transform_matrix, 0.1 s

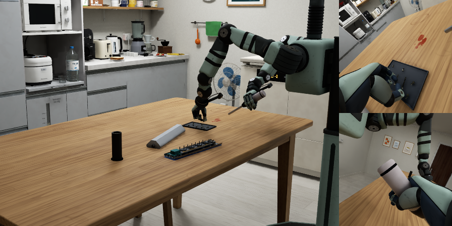R 336 -17 871, -55 39 -74, 14 91 38, 0, tips 13 40 101, 18 43 103, 4 30 98, -10 38 100. L 527 156 796, -14 -20 -97, -94 33 7, 1, tips 14 -29 91, 15 -50 92, 5 -36 62, -9 -34 55. Base. Camera -705 1867 1326, 63 -74 -23, -76 -65 1
right matrix: -0.825 0.140 -0.547 0.336 -0.105 0.914 0.392 -0.017 0.555 0.381 -0.739 0.871; gripper: 0.000; thumb: 0.013 0.040 0.101; index: 0.018 0.043 0.103; middle: 0.004 0.030 0.098; ring: -0.010 0.038 0.100
left matrix: -0.303 -0.943 -0.140 0.527 -0.924 0.326 -0.201 0.156 0.235 0.068 -0.970 0.796; gripper: 0.001; thumb: 0.014 -0.029 0.091; index: 0.015 -0.050 0.092; middle: 0.005 -0.036 0.062; ring: -0.009 -0.034 0.055
base: 0.000 0.000 0.000

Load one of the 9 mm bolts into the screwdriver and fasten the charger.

right matrix: -0.855 -0.020 -0.519 0.335 -0.231 0.909 0.347 -0.030 0.465 0.416 -0.781 0.845; thumb: 0.021 0.064 0.087; index: 0.016 0.020 0.088; middle: 0.004 0.027 0.095; ring: -0.010 0.037 0.099
left matrix: -0.322 -0.933 -0.160 0.524 -0.913 0.351 -0.209 0.154 0.251 0.078 -0.965 0.792; middle: 0.005 -0.036 0.063
